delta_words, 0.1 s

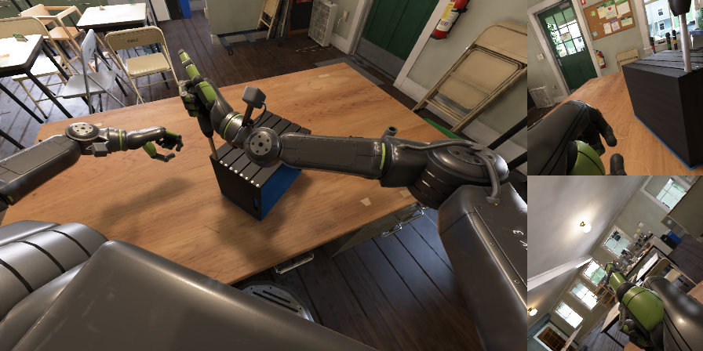R -191 213 353, -99 -11 -2, -1 -16 99, 0, tips 64 95 80, 22 34 63, 6 32 58, -11 29 54, -28 42 70. L -272 465 426, 55 84 -3, -62 39 -68, 2, tips 18 -35 107, 18 -60 108, 6 -43 74, -10 -41 66, -21 -39 59. Base. Camera 610, 0 81 59, 100 0 0

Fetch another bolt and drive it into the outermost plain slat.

R down 3 near 1 tipaway 0t500500500i500502499m500504498r499503496l500500498 L left 44 down 22 near 21 tipnear 4 ccw 9 tipleft 1 close 1t500500500i500500500m500500500r500500500l500500500 B500500500
